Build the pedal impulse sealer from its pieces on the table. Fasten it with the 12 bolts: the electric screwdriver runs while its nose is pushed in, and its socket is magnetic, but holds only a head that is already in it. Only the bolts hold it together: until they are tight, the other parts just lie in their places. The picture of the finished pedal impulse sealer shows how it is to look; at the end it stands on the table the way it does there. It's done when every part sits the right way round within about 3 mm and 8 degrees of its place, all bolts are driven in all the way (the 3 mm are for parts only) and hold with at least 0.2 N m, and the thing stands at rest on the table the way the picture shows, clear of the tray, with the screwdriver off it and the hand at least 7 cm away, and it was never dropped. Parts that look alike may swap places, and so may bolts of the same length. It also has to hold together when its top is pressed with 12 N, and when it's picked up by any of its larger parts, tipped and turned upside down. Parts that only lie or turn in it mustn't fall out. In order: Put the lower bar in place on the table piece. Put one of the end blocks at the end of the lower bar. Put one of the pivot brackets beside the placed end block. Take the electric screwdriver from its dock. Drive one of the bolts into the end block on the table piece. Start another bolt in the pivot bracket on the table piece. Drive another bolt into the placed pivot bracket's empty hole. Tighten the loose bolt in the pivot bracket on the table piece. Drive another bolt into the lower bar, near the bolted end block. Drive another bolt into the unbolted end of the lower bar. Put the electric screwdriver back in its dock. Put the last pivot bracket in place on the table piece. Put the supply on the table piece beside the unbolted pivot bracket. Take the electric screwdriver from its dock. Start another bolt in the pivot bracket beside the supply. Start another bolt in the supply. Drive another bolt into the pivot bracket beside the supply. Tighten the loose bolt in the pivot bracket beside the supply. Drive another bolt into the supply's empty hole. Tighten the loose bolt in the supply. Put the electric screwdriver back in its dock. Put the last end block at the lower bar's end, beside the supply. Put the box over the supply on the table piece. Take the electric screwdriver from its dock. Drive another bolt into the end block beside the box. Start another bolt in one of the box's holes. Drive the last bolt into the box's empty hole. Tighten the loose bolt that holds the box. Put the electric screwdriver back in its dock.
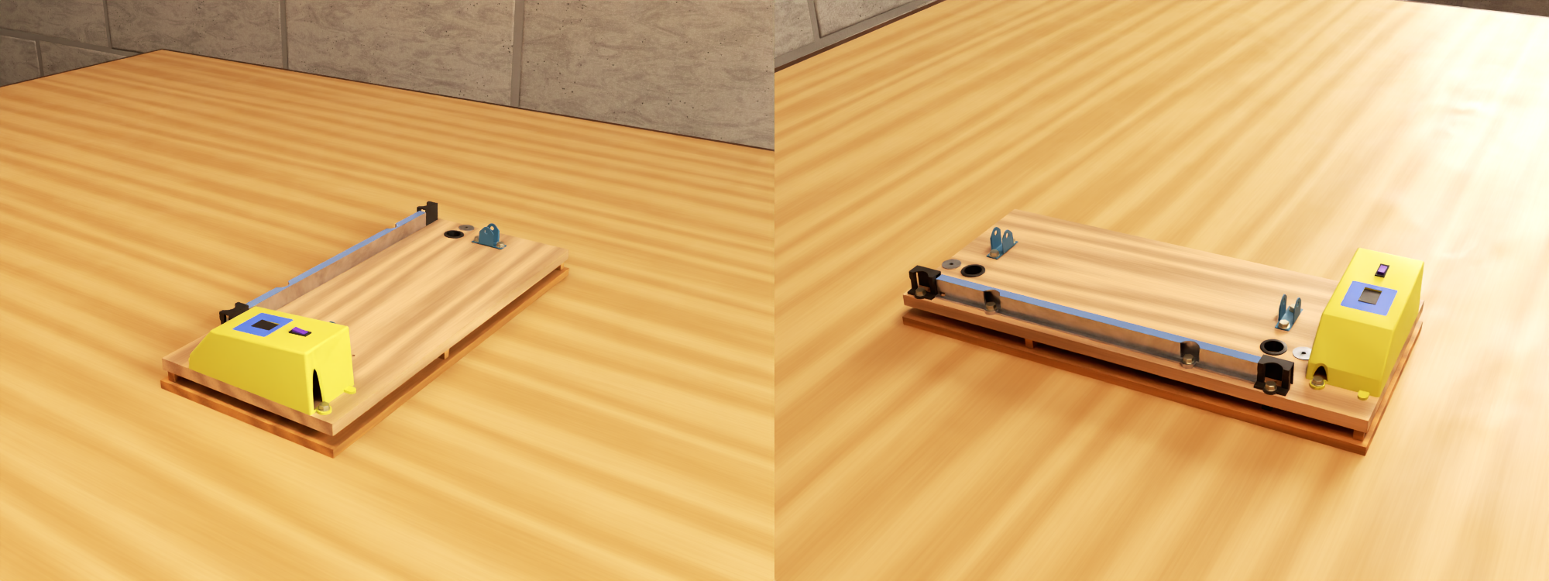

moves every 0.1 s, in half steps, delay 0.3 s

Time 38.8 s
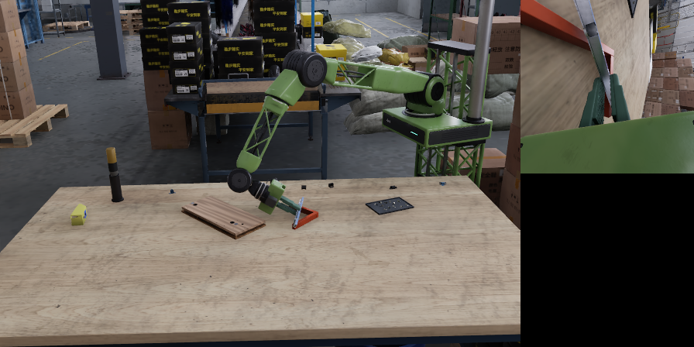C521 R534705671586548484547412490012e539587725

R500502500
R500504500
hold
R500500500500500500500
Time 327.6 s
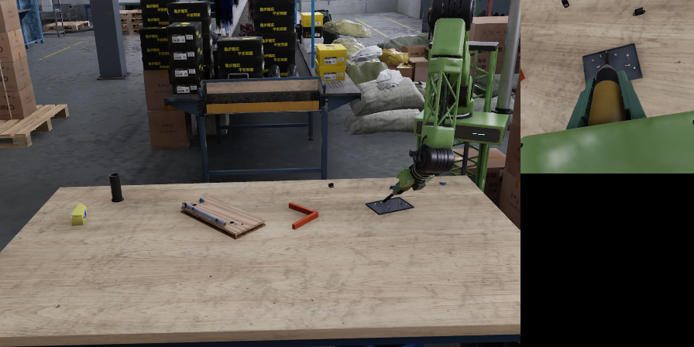C521 R618691681474570566593501536034e650536677

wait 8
R500502500497500501500
R498502499492512512500
R498502499488528525500
R497502501485536533500
R497502501485538533500
R497502501488526521500
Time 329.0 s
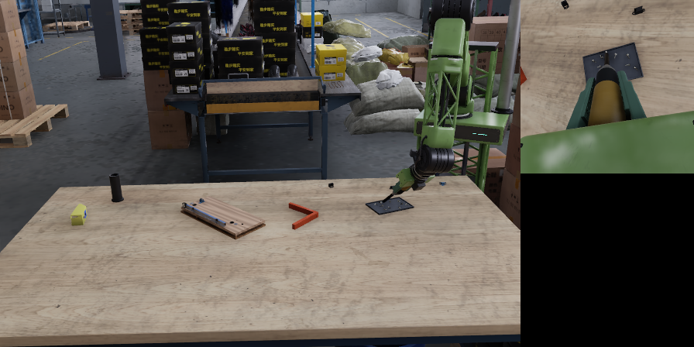C521 R618691681474570566595508529034e649537677

hold
R502504501503484485500
R504504501510460463500
R504504501514448454500
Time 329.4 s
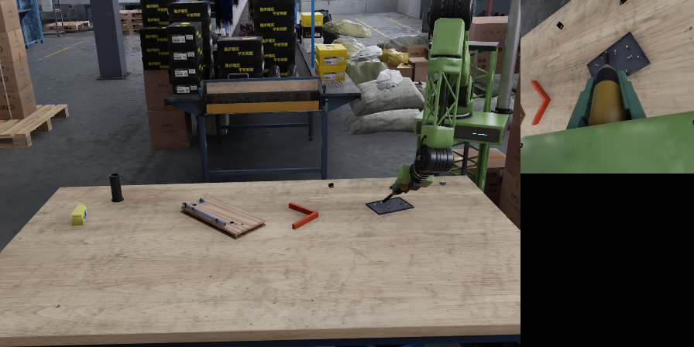C521 R617690681474570566595529506034e649536677

R503502502515446450500
R503502502515446450500
R501502503514448451500
R501502503508466467500
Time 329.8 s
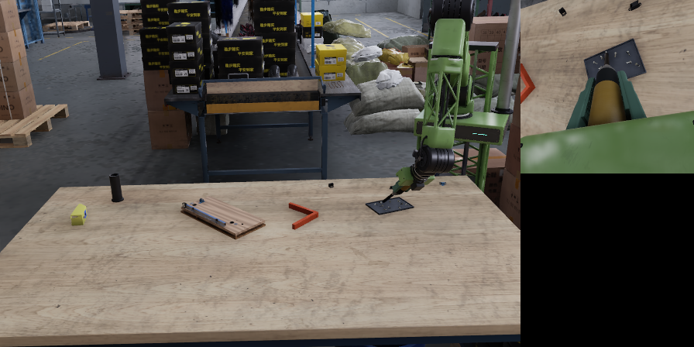C521 R619691681473570566593502536034e650537676

hold
R500504500492514512500
R498504499485538533500
R497504498482550544500
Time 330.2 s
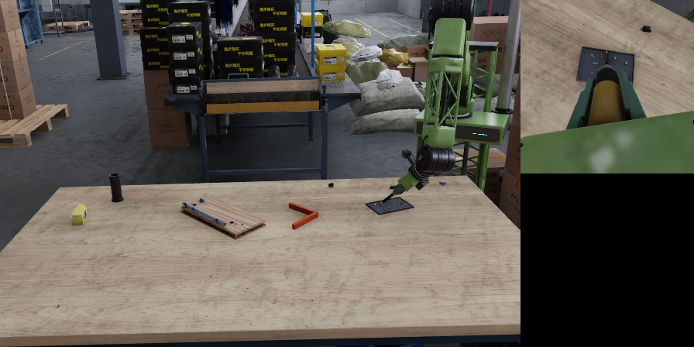C521 R619690682474571565576473560034e650536677

R496502499480552544500
R497502501482542536500
R499502502489526524500
R500506500501498498500
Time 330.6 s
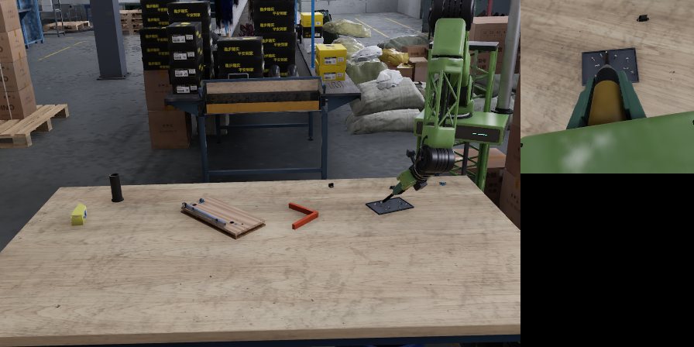C521 R618691681474570566595505532034e649537677

R503508499512472475500
R504508498518460464500
R504508498518462464500
R501510498510488490500
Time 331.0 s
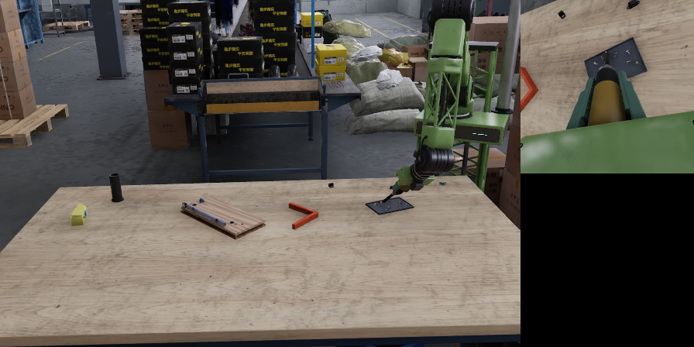C521 R618691681473569567595506531034e650538676

R501512496500516522500
R501512496494530537500
R499510497493532539500
R499510497503512514500
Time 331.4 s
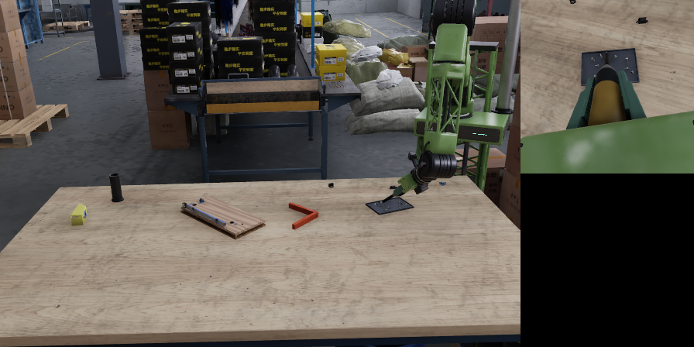C521 R619692680472565571591493542034e651542672

R502512497517486482500
R504512498522474471500
R503512499518478474500
R501512498512492493500
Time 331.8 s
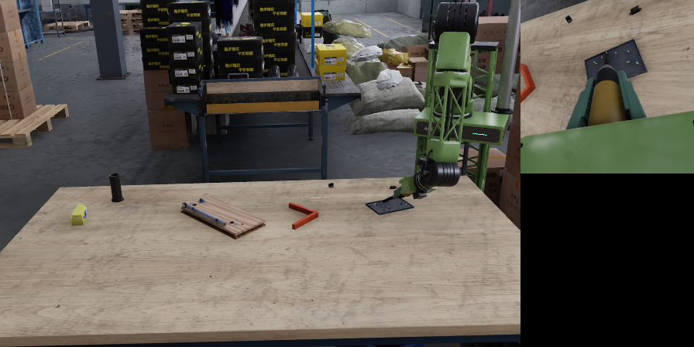C521 R619694679470559575595509530034e651549668

R499514497506508516500
R499508497500510517500
R499504502
R499500504497500501500
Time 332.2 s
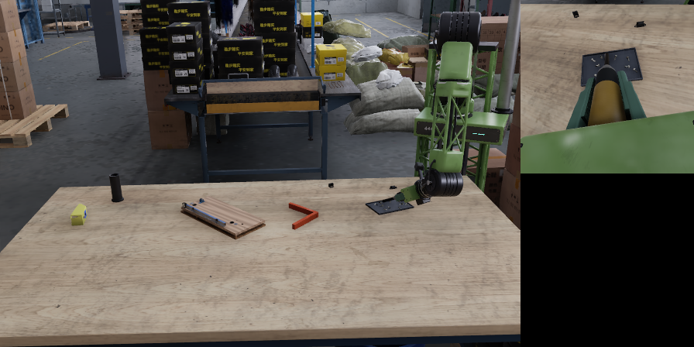C521 R620696678468551580592495539034e653555664

hold
R499500502
R499498502
R500498500
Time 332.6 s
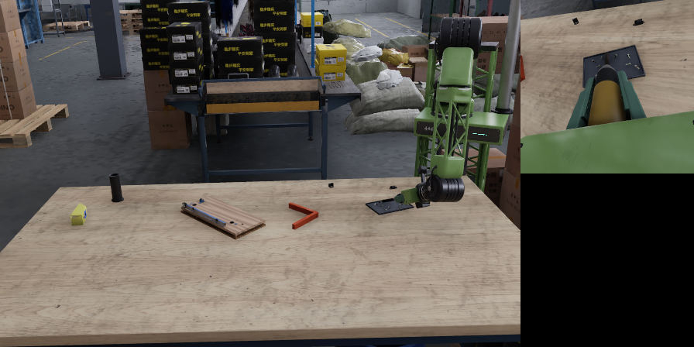C521 R620697678468549581593501536034e653556664

R501496498
R502490497496500499500
R501480498491500496500
R502466504483500493500
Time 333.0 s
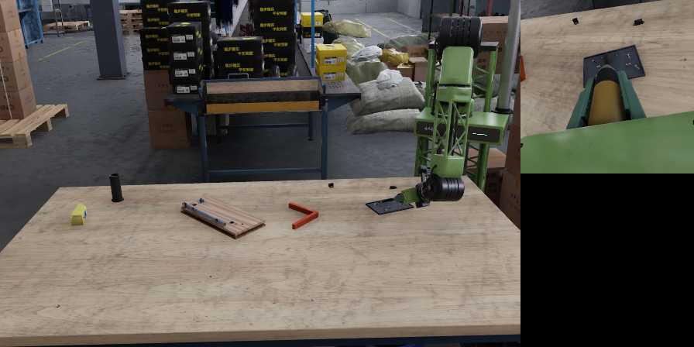C521 R619696678468549581593501536034e653555664

R505454506477500491500
R516452508471500490500
R525456505467500487500
R527464506470500487500
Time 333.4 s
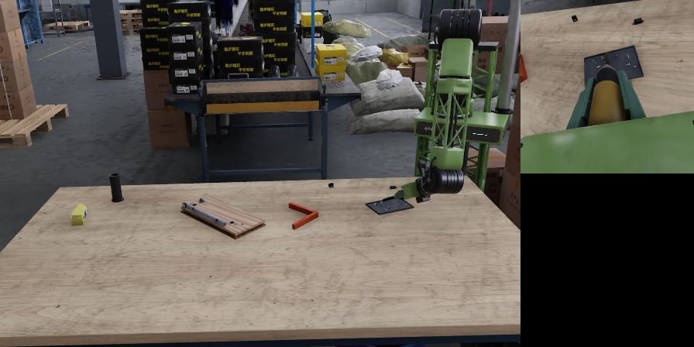C521 R620690678470560574593501536034e653543671

R524470507473500489500
R517480504480500494500
R512484503486500495500
R506492502493500495500
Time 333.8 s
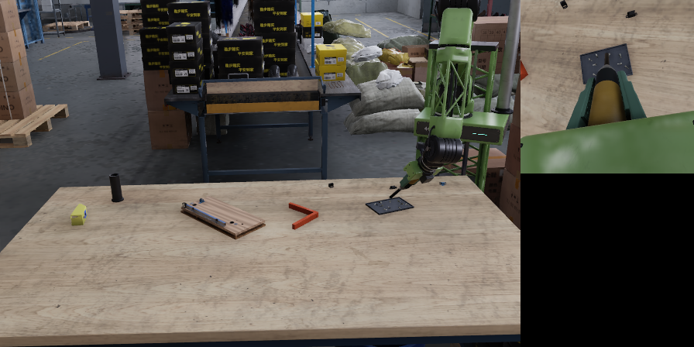C521 R625683679476576560593501536034e656524683

hold
hold
hold
hold
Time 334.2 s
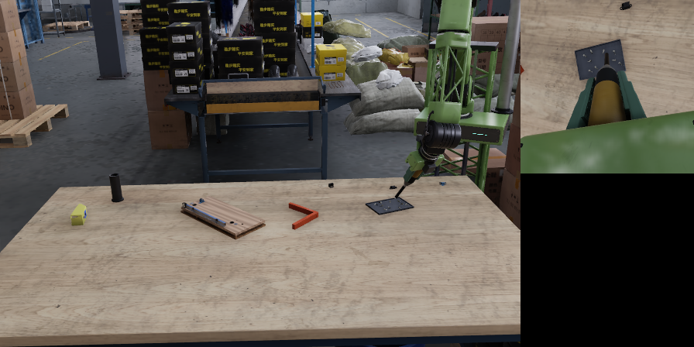C521 R628680680479582553593501536034e656520687

hold
hold
hold
hold
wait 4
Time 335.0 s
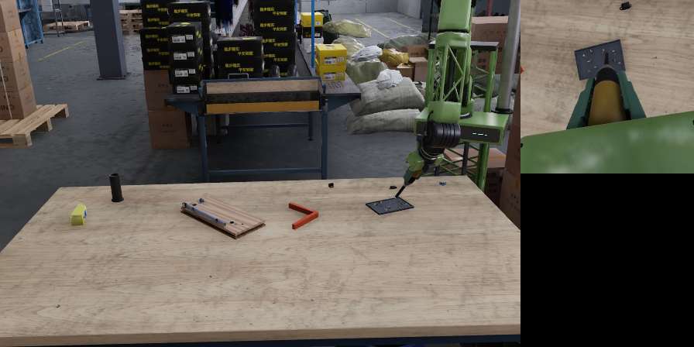C521 R628680680479582553593501536034e656520687

hold
hold
hold
hold
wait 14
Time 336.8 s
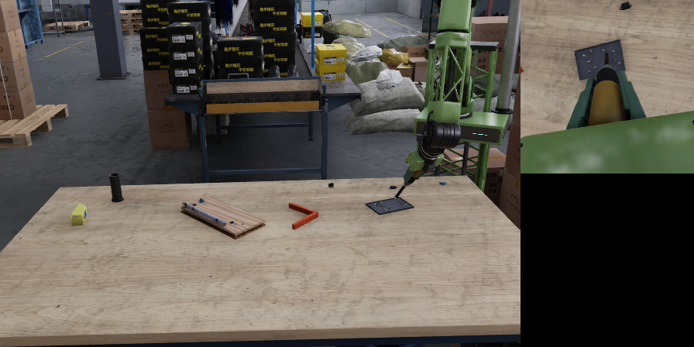C521 R628680680479582553593501536034e656520687

hold
hold
hold
hold
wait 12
